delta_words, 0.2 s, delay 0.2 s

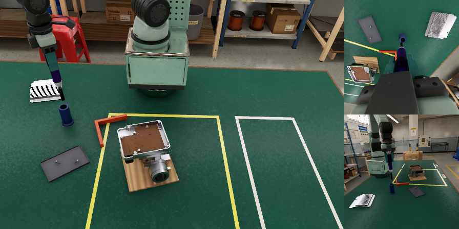R -376 579 822, 1 100 1, -53 0 85, 35. Camera 869, 3 70 72, 100 -5 0

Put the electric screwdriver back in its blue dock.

R left 9 down 28 away 5 tipaway 0 close 8
